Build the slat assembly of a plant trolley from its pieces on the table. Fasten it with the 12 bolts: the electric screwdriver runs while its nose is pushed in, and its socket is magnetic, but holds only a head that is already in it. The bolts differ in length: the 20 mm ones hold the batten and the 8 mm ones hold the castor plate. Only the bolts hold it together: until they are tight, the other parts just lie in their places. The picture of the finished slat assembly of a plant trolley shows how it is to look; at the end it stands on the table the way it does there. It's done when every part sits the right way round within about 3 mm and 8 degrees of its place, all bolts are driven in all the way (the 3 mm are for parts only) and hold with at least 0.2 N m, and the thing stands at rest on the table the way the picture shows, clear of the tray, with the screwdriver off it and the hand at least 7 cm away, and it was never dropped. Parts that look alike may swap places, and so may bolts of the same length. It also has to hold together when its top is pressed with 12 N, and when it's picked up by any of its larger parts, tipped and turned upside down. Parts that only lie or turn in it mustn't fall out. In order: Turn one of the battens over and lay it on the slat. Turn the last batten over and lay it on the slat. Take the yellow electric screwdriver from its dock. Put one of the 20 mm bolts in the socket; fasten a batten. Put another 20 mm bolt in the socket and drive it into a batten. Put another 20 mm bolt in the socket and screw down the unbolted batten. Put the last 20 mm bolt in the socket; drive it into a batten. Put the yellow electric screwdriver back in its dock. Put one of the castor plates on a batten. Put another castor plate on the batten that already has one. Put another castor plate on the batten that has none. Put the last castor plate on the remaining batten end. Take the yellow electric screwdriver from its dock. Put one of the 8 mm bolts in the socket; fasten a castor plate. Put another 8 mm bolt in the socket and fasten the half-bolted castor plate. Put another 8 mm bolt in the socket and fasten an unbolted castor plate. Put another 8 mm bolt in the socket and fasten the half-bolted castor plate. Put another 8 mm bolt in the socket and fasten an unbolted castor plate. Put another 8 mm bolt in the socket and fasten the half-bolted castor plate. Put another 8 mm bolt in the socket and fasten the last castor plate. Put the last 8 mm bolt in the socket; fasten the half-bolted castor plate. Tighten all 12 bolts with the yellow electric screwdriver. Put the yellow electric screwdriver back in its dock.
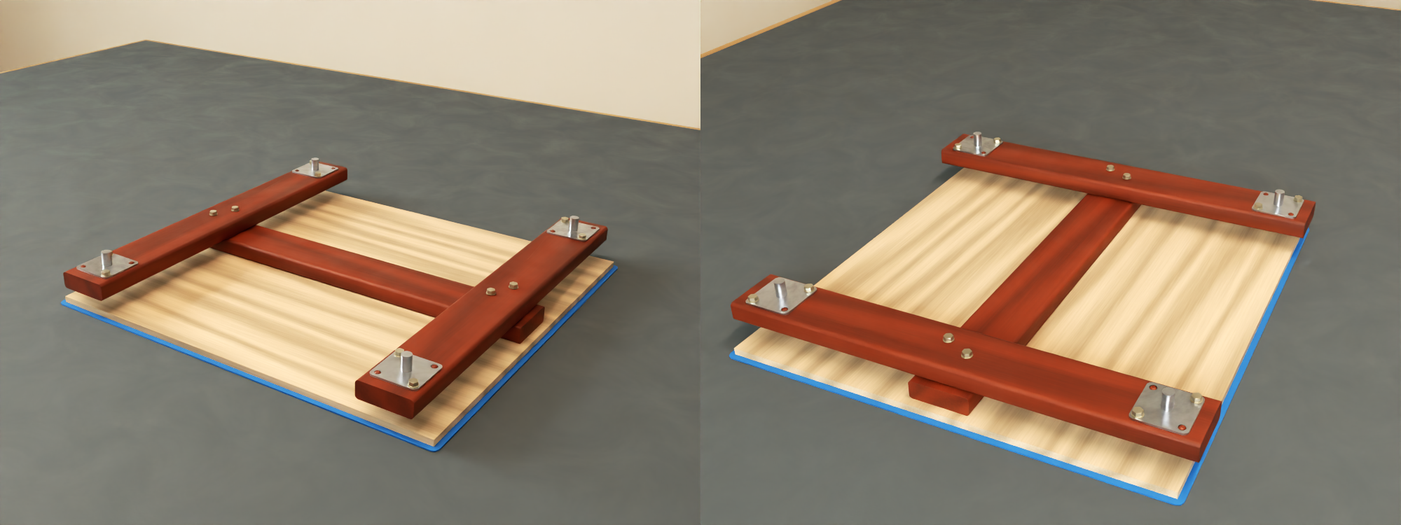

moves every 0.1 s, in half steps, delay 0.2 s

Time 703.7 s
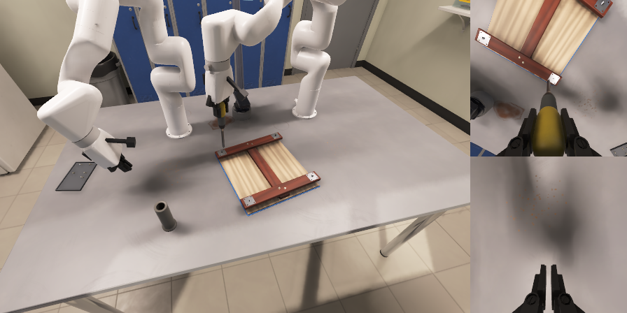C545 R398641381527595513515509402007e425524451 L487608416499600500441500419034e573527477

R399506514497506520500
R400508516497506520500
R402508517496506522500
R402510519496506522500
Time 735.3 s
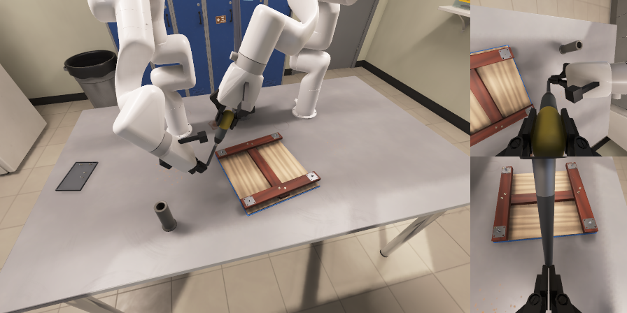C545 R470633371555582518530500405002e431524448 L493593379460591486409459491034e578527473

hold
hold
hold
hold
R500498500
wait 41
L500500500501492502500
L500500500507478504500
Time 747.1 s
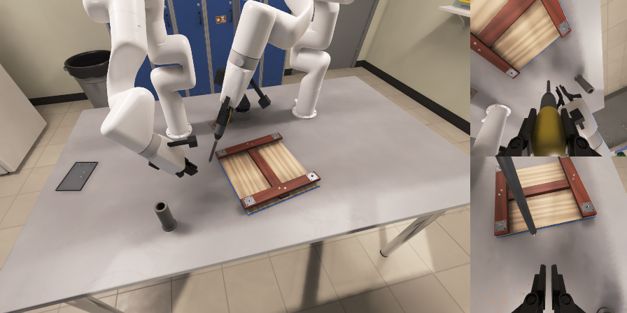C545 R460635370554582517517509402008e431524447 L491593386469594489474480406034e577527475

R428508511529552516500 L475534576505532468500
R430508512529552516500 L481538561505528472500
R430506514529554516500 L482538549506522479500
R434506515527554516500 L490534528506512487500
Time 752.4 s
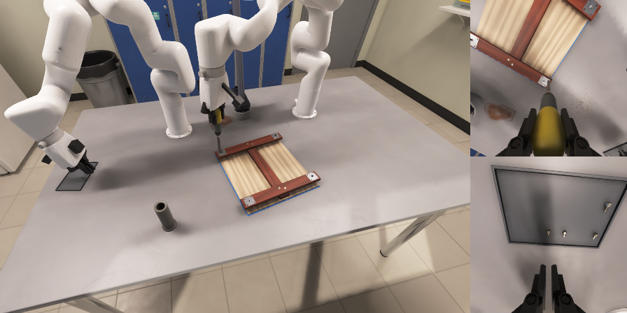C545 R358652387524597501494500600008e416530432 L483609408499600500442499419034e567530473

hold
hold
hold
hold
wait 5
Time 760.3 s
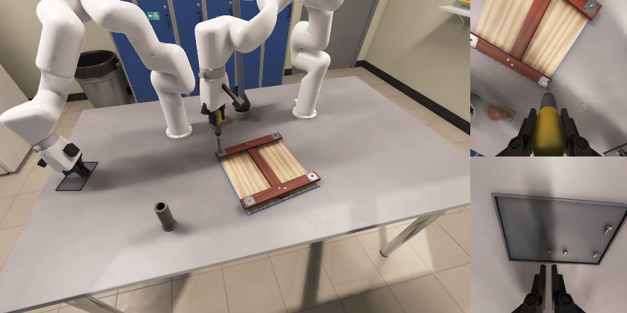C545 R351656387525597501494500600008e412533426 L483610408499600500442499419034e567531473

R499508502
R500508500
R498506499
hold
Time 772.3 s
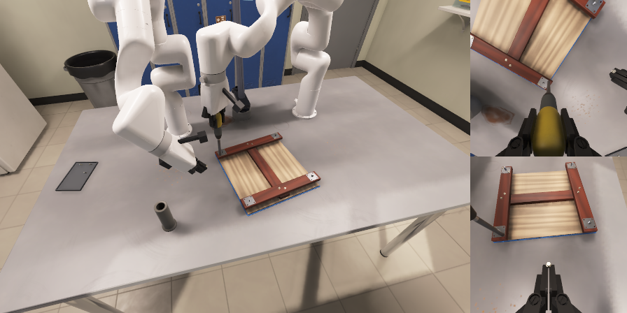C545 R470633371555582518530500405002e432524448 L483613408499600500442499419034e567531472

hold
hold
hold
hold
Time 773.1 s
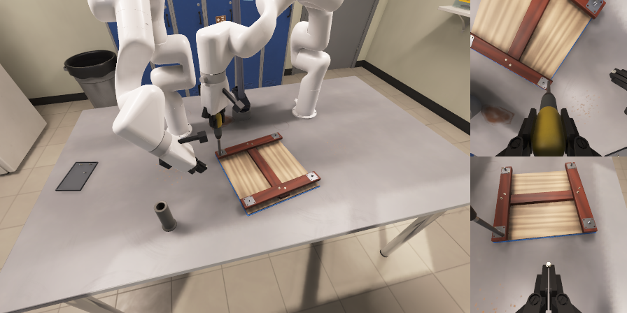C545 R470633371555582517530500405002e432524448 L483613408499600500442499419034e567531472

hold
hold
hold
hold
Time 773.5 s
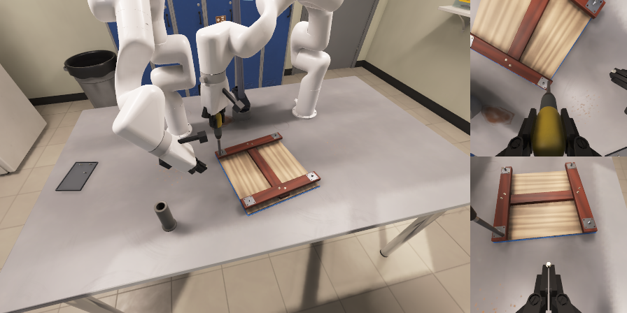C545 R470633371555582517530500405002e432524448 L483613408499600500442499419034e567531472

hold
hold
hold
hold
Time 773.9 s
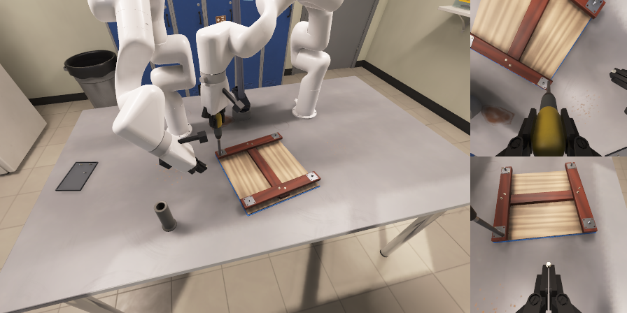C545 R470633371555582517530500405002e432524448 L483613408499600500442499419034e567531472

hold
hold
hold
hold
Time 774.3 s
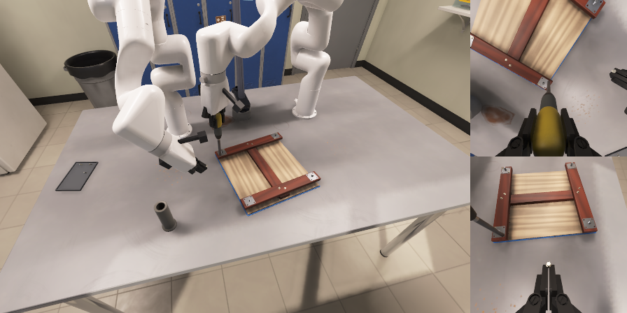C545 R470633371555582517530500405002e432524448 L483613408499600500442499419034e567531472

hold
hold
hold
hold
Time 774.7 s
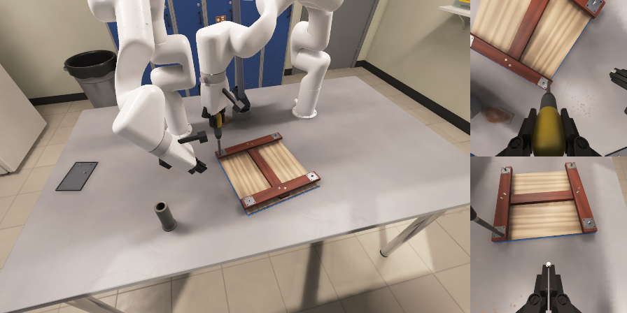C545 R470633371555582517530500405002e432524448 L483613408499600500442499419034e567531472

hold
hold
hold
hold
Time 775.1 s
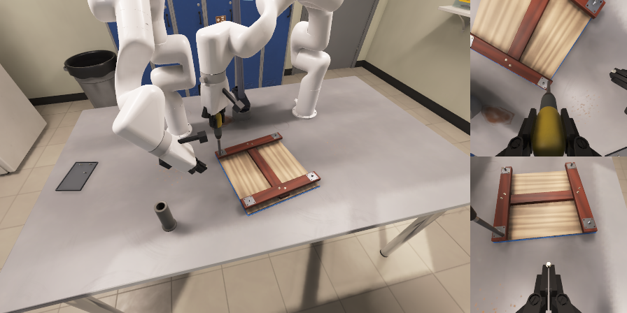C545 R470633371555582517530500405002e432524448 L483613408499600500442499419034e567531472

hold
hold
hold
hold
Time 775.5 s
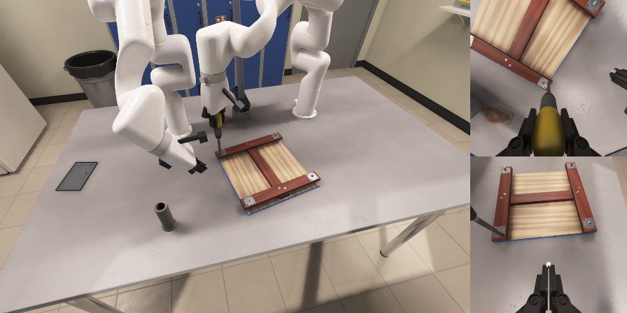C545 R470633371555582517530500405002e432524448 L483613408499600500442499419034e567531472

hold
hold
hold
hold
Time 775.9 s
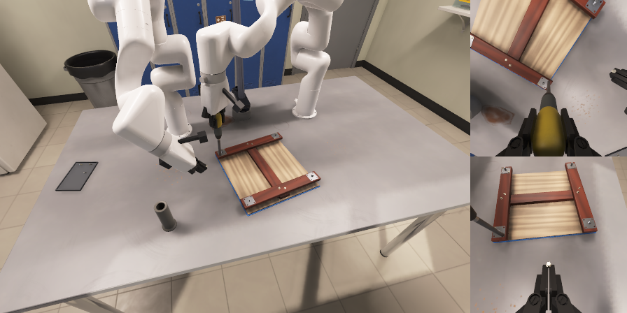C545 R470633371555582517530500405002e432524448 L483613408499600500442499419034e567531472

hold
hold
hold
hold
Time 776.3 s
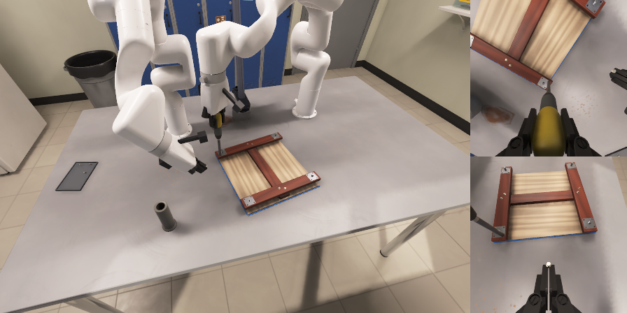C545 R470633371555582517530500405002e432524448 L483613408499600500442499419034e567531472

hold
hold
hold
hold
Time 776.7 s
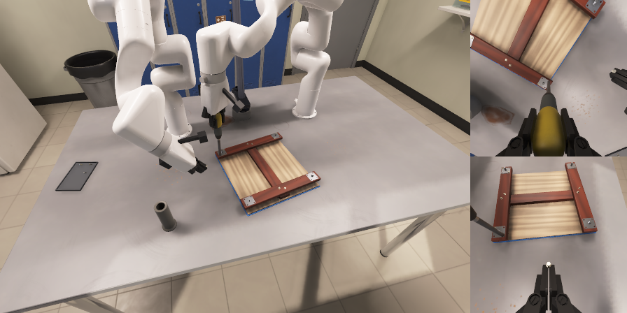C545 R470633371555582517530500405002e432524448 L483613408499600500442499419034e567531472

hold
hold
hold
hold
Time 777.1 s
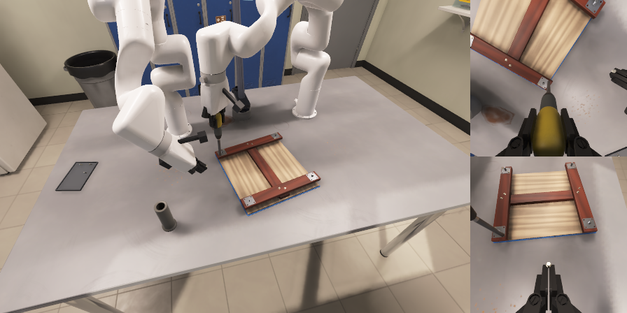C545 R470633371555582517530500405002e432524448 L483613408499600500442499419034e567531472

hold
hold
hold
hold
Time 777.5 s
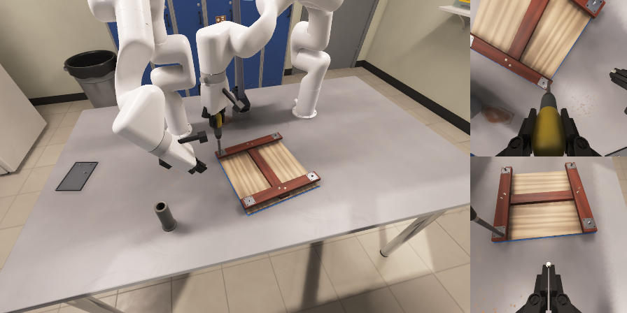C545 R470633371555582517530500405002e432524448 L483613408499600500442499419034e567531472

hold
hold
hold
hold
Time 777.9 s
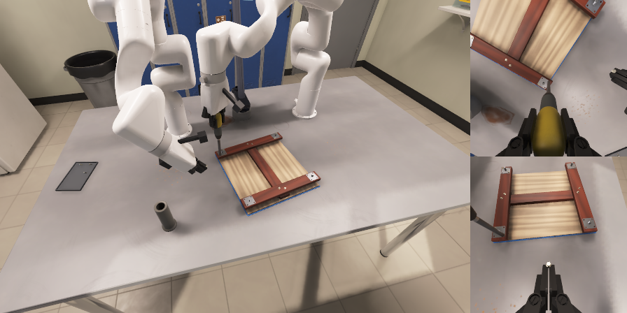C545 R470633371555582517530500405002e432524448 L483613408499600500442499419034e567531472

hold
hold
hold
hold
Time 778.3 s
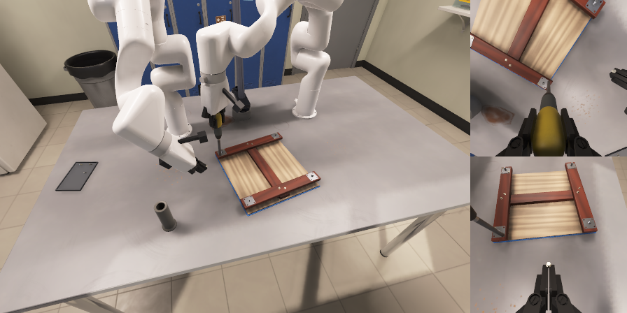C545 R470633371555582517530500405002e432524448 L483613408499600500442499419034e567531472

hold
hold
hold
hold
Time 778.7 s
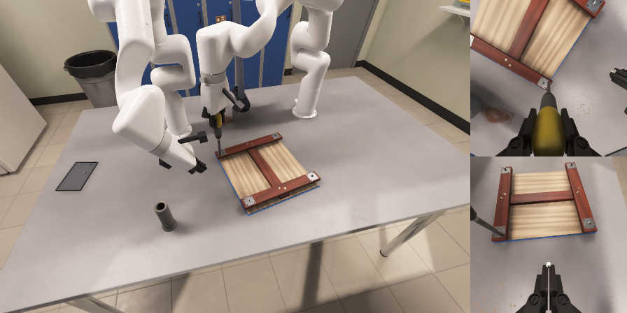C545 R470633371555582517530500405002e432524448 L483613408499600500442499419034e567531472

L501510502
L500506500
L500502500
L500494500
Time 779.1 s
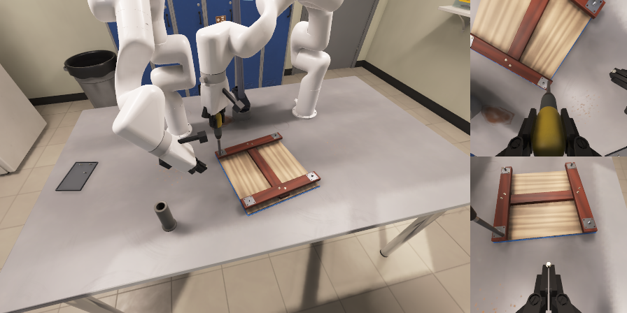C545 R470633371555582517530500405002e432524448 L483613408499600500442499419034e567531472

L500482500
L501468498499502502500
L502448494499504502500
L506444485496508505500
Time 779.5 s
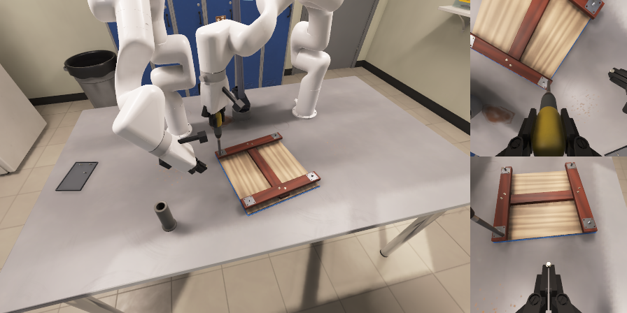C545 R470633371555582518530500405002e432524448 L483612408499600500442499419034e567531473

L511446474495514511500
L519442453491522518500
L526444435487530525500
L531454426484534529500
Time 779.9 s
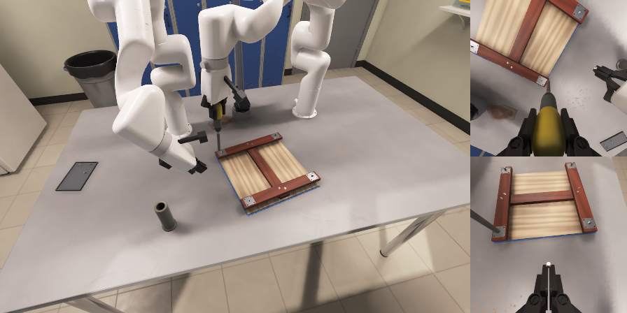C545 R470633371555582518530500405002e432524448 L485601405495600498437495423034e570529474

L536456421481536530500
L532460430482532528500
L522478442483526522500
L509498459486518515500
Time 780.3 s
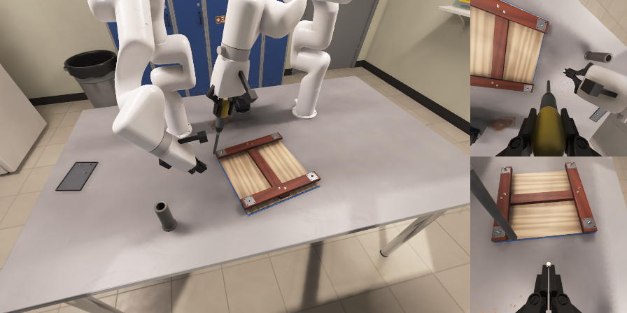C545 R470633371555582517530500405002e431524448 L491590389473596491423473443034e577527476

L502510469489510509500
L496518484
L494522492499502502500
L492520498
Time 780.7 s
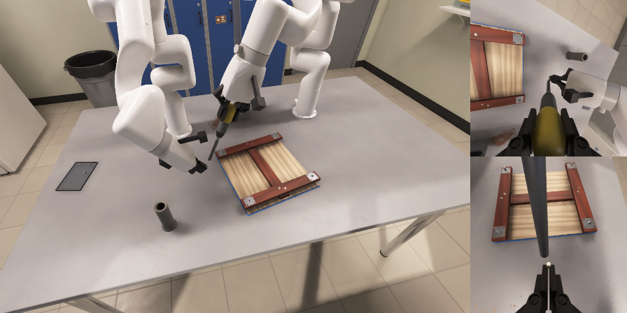C545 R470633371555582517530500405002e432524448 L494588379460591486420458458034e579527475

R500498500 L494512498
L496504501
L496502499
R500500500 L498502499
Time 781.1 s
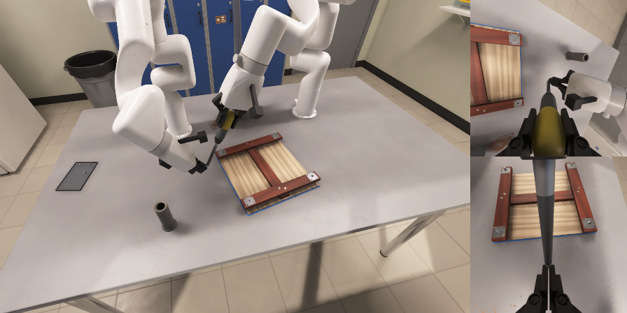C545 R470633371555582518530500405002e432524448 L493593378459590486420457459034e578527473

hold
hold
hold
hold
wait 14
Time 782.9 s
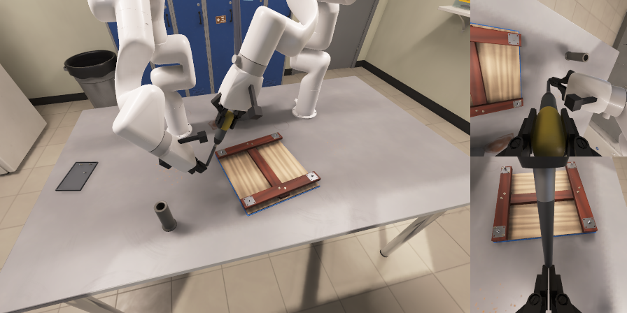C545 R470633371555582517530500405002e432524448 L493593378459590486420457459034e577527473

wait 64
L500500500500498500500
L500500500503488503500
L500500500509476505500
L500500500519460507500
L500500500525446509500
L498500499526438509500
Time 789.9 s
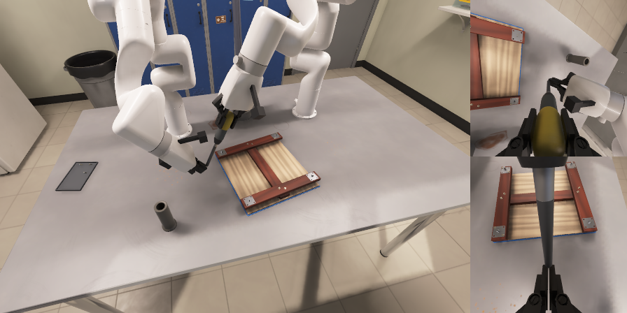C545 R470633371555582517530500405002e432524448 L493593378459590486427458446034e578527474

L498500499529436508500
L500500500528438510500
L501502498528436510500
L498502499526438509500
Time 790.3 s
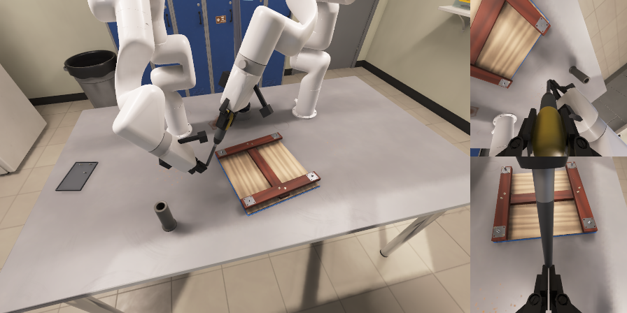C545 R470633371555582517530500405002e432524448 L492593378460591486463470412034e577527474

L499498502526438509500
L502498501523450508500
L500498500515466504500
L498500499
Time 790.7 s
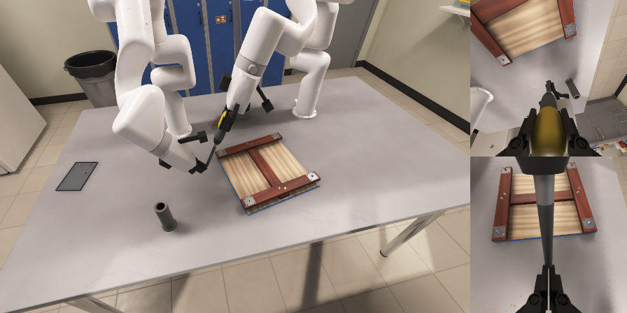C545 R470633371555582518530500405002e432524448 L492593378460590485509488401034e577527474

L498500499500500500500
L501500498498504499500
L500500500
hold
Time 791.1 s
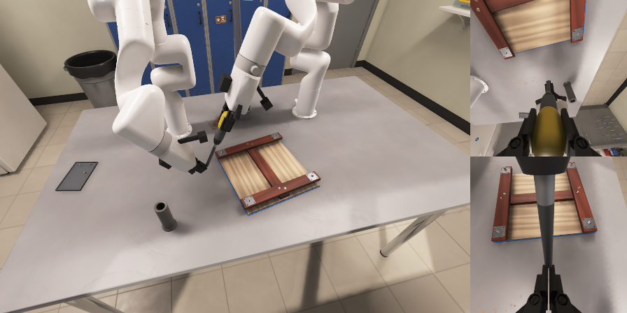C545 R470633371555582517530500405002e432524448 L492593378460590485518492402034e577527474

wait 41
R500500500500500500514
hold
hold
R498500499 L500496500
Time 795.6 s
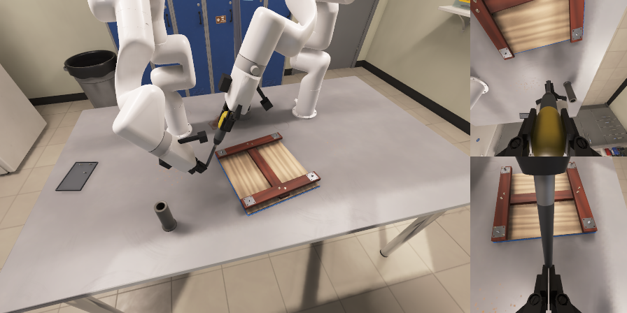C545 R470633371555582517530500405003e432524448 L492593378460591485517491402034e577527474

R492502498500500500491 L500492500
R485504496502502501500 L505490497498502499500
R474504495504506501500 L512490493499506496500
R463504498507512504500 L522494481501510490500
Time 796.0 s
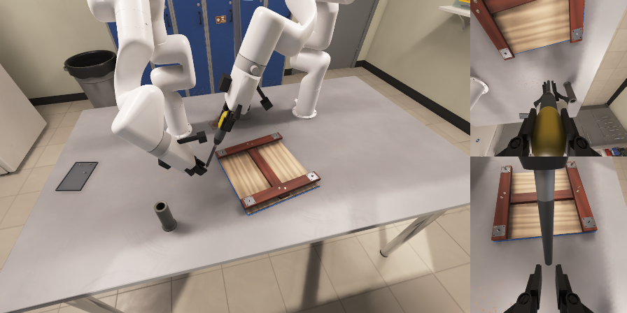C545 R469633371555582517530500405020e431524448 L492593378461591485517491402034e577527474

R452506501512522508500 L531502469501516482500
R446508506518532509500 L541516457501522473500
R437510510523542513500 L548522445500530469500
R436510515527546514500 L551528442503532468500
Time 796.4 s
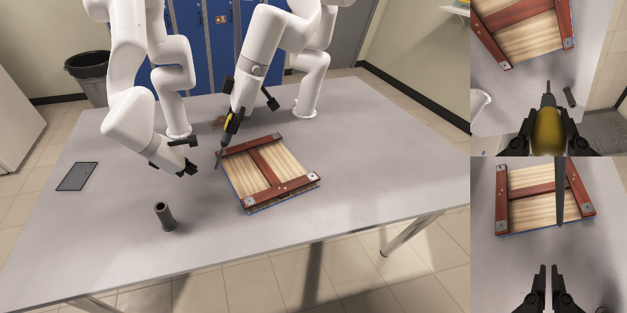C545 R461634370554583516517509402008e431524448 L498593373470595489506490401034e575529471

R429508516529552516500 L549532441507532469500
R429508516529552516500 L539536450507528473500
R432506512527552516500 L530540460505520481500
R430508514529554516500 L520536474501514488500
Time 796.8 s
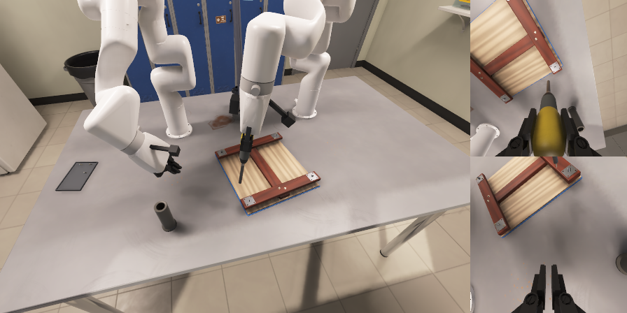C545 R446636373550585514479528406008e429523451 L508600361491600497481495402034e568537457

R432508514527554514500 L510530486500506494500
R431508516527554514500 L502518494501502498500
R431506516525554515500 L500516500
R431508516525554515500 L500508500
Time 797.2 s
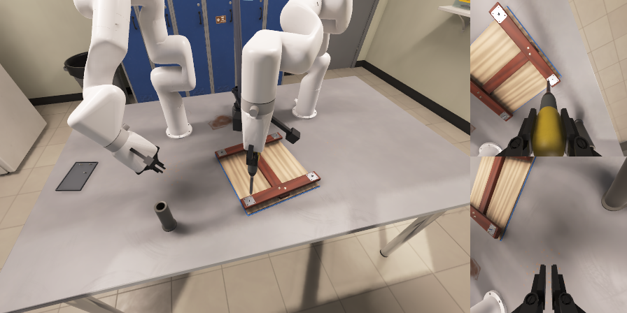C545 R431638376547587512441541431008e427523452 L512607356499600499473499404034e565544450

R429510518523556513500
R431508516523554513500 L500500500
R431506516523556515500
R433506517521556514500
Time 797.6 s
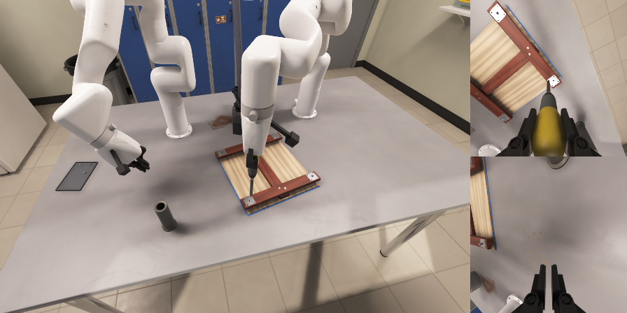C545 R416640380543590510415544469008e426523453 L512609356499600499473499404034e565544449

R431508518522558512500
R433508517522556512500
R433508517520556512500
R431508518520558512500
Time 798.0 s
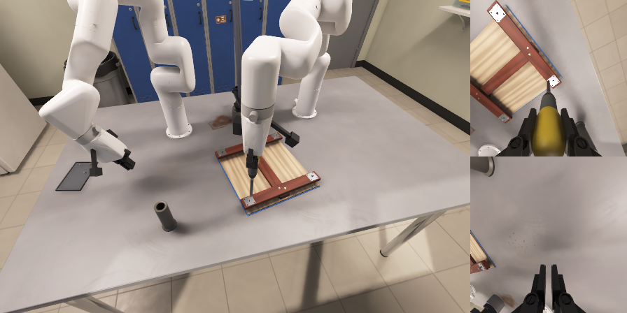C545 R401642383538592508408537515008e424523453 L512609356499600499473499404034e565544449

R435508519518558511500
R433504517517558513500
R429504518518558511500
R433506517516558511500
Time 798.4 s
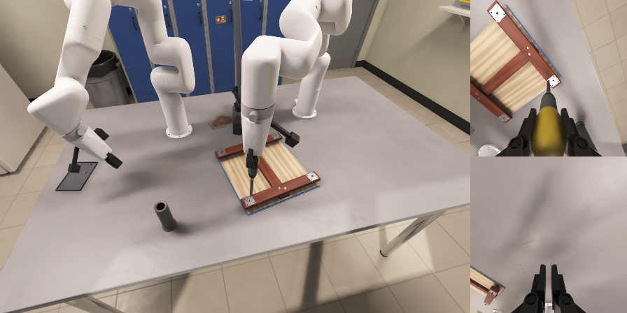C545 R386643387533594506422524558008e423524451 L512609356499600499473499404034e565544449

R431508516516560511500
R434512513514558508500
R437514512512556508500
R445518512511548507500
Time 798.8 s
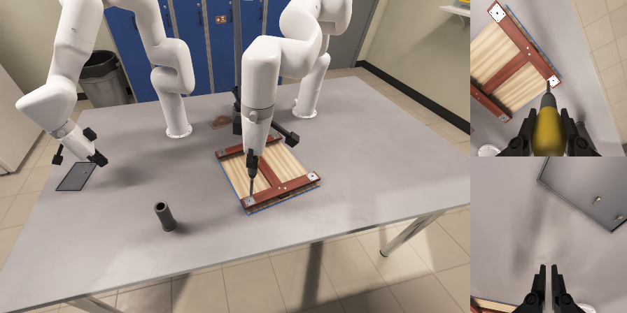C545 R371645391529596504454510588008e420525447 L512609356499600499473499404034e565544449

R456520509509536507500
R471522509507524504500
R482520505503516503500
R491516502
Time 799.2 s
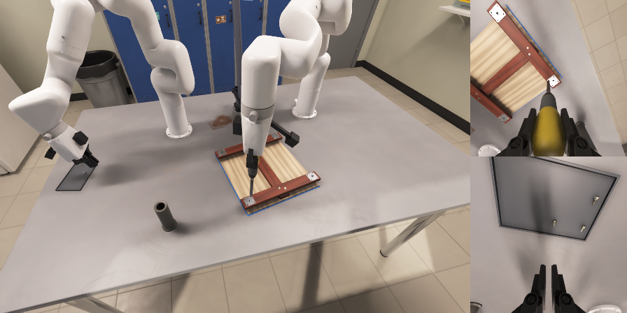C545 R360649393525597503485501599008e416527441 L512609356499600499473499404034e565544449

R498510501
hold
R502502501
hold
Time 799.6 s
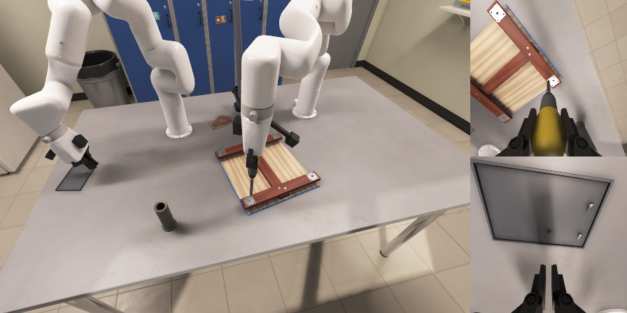C545 R358652393525597502490500599008e415528438 L512609356499600499473499404034e565544449

hold
R500500500
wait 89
R498502499
R492504500
R484510498
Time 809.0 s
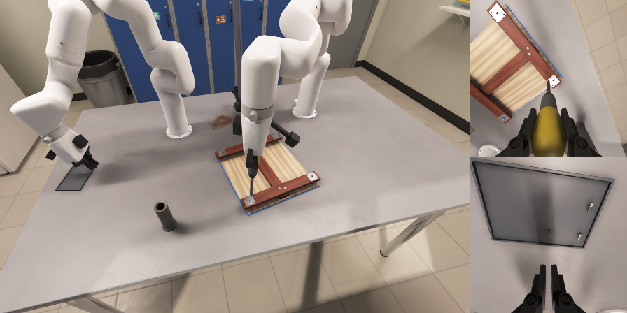C545 R358652393525597502490500599008e415528438 L512609356499600499473499404034e565544449

R474514497 L500500500
R469518498 L500502500
R471518498 L500504500
R478518498 L499506502
